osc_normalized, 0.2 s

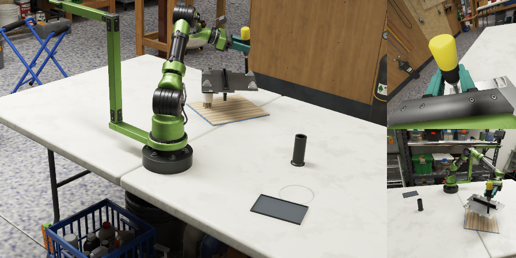R 575 109 1020, 67 -69 -28, -74 -64 -18, 35. Camera -1131 -1054 1618, 69 58 -43, 65 -76 3

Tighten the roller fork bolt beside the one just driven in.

[0.001, -0.011, 0.001, 0.000, 0.000, 0.000, 0.48]
